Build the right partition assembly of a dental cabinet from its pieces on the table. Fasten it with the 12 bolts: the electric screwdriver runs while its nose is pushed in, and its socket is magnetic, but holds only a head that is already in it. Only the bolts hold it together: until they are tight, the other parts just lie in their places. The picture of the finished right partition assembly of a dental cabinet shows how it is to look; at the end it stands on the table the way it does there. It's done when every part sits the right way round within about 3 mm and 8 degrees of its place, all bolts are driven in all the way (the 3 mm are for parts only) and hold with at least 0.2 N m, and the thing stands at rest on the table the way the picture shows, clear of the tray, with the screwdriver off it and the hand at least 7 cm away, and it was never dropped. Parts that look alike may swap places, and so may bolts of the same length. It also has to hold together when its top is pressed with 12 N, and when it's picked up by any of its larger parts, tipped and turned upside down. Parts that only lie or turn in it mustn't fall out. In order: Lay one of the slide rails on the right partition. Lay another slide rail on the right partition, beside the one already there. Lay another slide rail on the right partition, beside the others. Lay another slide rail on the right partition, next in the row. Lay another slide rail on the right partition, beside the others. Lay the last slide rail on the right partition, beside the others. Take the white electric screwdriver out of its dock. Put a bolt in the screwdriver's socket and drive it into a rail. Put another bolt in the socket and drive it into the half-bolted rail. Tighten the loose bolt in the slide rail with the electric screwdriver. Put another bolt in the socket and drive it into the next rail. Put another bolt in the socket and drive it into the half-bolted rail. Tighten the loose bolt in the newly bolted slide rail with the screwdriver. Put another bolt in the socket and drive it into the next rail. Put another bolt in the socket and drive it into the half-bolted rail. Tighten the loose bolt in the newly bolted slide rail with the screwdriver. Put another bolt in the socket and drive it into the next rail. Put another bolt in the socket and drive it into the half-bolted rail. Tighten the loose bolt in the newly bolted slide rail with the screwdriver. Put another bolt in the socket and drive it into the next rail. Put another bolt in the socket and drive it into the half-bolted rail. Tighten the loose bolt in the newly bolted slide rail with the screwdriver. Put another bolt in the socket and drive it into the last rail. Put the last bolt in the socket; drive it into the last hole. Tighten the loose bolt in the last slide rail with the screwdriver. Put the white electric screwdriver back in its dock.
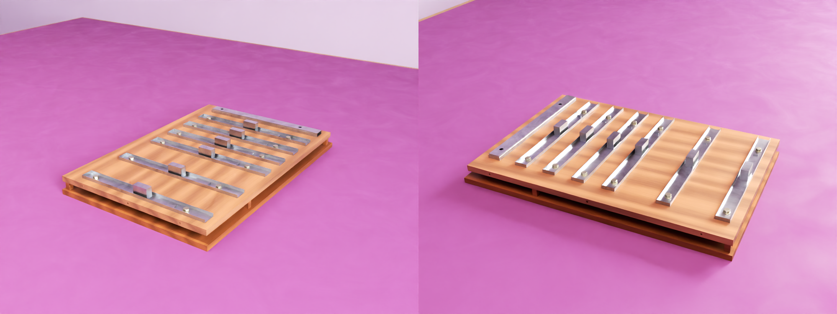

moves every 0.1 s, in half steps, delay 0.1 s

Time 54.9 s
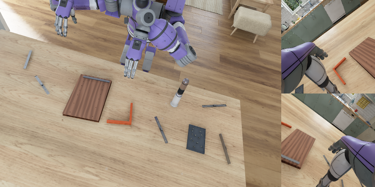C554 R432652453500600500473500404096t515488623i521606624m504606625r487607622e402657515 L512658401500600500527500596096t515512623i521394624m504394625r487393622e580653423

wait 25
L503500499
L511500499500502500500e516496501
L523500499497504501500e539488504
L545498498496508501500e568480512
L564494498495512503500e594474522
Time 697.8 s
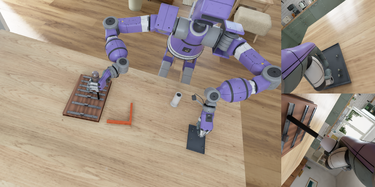C554 R457689393401507493508504400000t535564602i519538568m505536568r491533562e482671491 L612722353500600495504505600001t518465606i518441608m506457574r490460566e683649394

hold
Ri501508489
hold
Ri502508489m501507491
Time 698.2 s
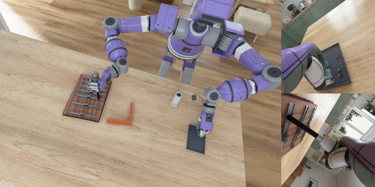C554 R457689393401507493508504400000t535564602i519538568m505536568r491533562e482671491 L612722353500600495504505600001t518465606i518441608m506457574r490460566e683649394

hold
R498508499
R500508500
hold
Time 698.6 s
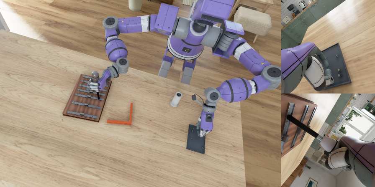C554 R456689393401507493508504400000t535564602i520538568m506536568r491533562e482671491 L612722353500600495504505600001t518465606i518441608m506457574r490460566e683649394

R499508502r499508492
hold
hold
hold
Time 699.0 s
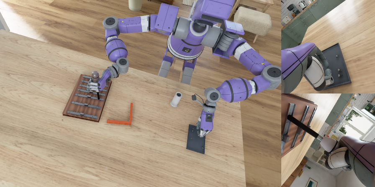C554 R457689393401507492508504400000t535564602i520538568m506536568r490533562e482671491 L612722353500600495504505600001t518465606i518441608m506457574r490460566e683649394

hold
hold
Ri501508488m500507491
hold
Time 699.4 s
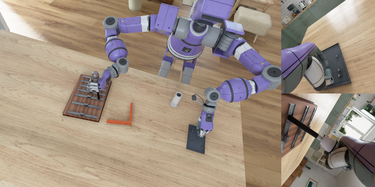C554 R457689393401507492508504400000t535564602i520538568m506536568r490533562e482671491 L612722353500600495504505600001t518465606i518441608m506457574r490460566e683649394

hold
R500506500501498503500
R501504498501496503500
R501504498501494503500
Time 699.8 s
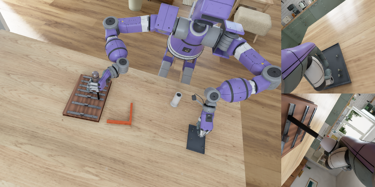C554 R457689393401507491509504400000t535564602i520538568m506536568r490533562e482671492 L612722353500600495504505600001t518465606i518441608m506457574r490460566e683649394

R501502496501492503500
hold
hold
R501502498502498501500r500509493
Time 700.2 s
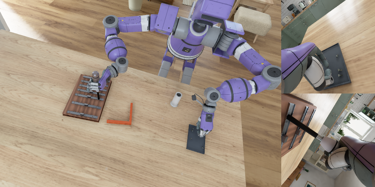C554 R457689392401506488513504401000t535564602i520538568m506536568r490533562e482670493 L611722353500600495504505600001t518465606i518441608m506457574r490460566e683649394

R503498497
R503492499
R503488499
R502484501
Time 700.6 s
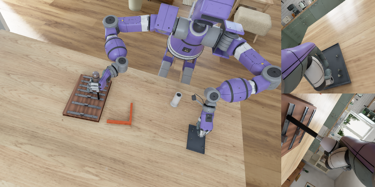C554 R457689392401506487513505401000t535564602i520538568m506536568r491533562e482670493 L611722353500600495504505600001t518465606i518441608m506457574r490460566e683650394

hold
Rm499507492
hold
R500498500
hold
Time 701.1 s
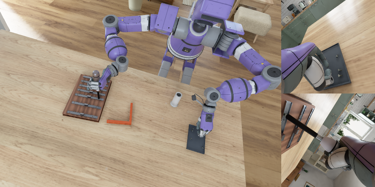C554 R457687392401506487513505401000t535564602i520538568m505536568r490533562e482669493 L611722353500600495504505600001t518465606i518441608m506457574r490460566e683649394

hold
hold
Rm500507491
Rr499509492
hold
hold
hold
hold
hold
hold
Rm501507491
hold
hold
hold
hold
hold
hold
Rm500507492
hold
hold
hold
Rm499507492
hold
Rr498509492
hold
hold
hold
hold
Rm500507491r500509492
hold
hold
hold
Rm501507492
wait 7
Rm500507491
Rr499509493
hold
Rm499507492
hold
hold
hold
hold
hold
hold
Rm500507491
hold
hold
hold
hold
Rm501507491r499509492
hold
hold
hold
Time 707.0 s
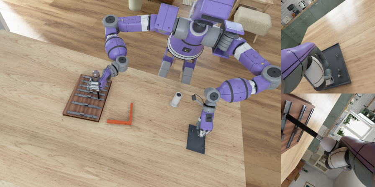C554 R457687392401506487513505401000t535564602i519538568m506536568r491533562e482669493 L611722353500600495504505600001t518465606i518441608m506457574r490460566e683649394

hold
hold
hold
Ri500509489m500507492
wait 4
Rr500509492
Ri501508489m499507491 L500500500500498500500
L500498500500494500500
L498496499500486500500
Ri502508488 L495494496500474500500
L493494496500464500500
